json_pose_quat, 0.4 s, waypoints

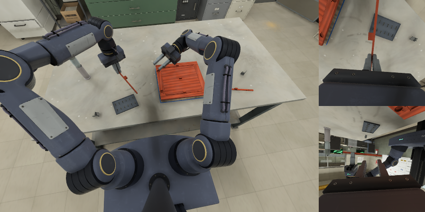R 531 -81 200, -48 83 -29, -82 -54 -18, 33. L 536 137 189, 0 1 -100, -50 87 1, 4. Base. Camera 37 -10 689, 45 -7 -89, -16 -99 0
{"right": {"position": [0.531, -0.081, 0.200], "rotation": [0.345, -0.729, 0.334, 0.488], "gripper": 0.033}, "left": {"position": [0.536, 0.137, 0.189], "rotation": [0.001, 0.258, -0.966, -0.003], "gripper": 0.004}, "base": [0.000, 0.000, 0.000]}

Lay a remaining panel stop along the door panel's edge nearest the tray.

{"right": {"position": [0.547, -0.011, 0.181], "rotation": [0.355, -0.619, 0.356, 0.604], "gripper": 0.032}, "left": {"rotation": [0.002, 0.258, -0.966, -0.003], "gripper": 0.000}}
